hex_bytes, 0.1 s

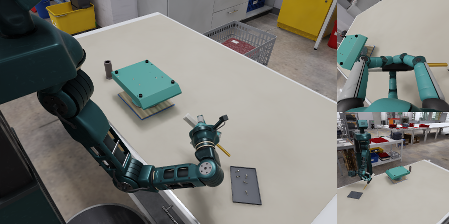R 140 677 665, 17 49 86, 32 79 -52, 15, tips 0 -7 143, 6 4 144, -28 16 153. Base. Camera 813, 0 67 74, 100 -1 0

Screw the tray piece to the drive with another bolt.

81C8E07CD7B38787C7FFC800800800800800800800800800800800800
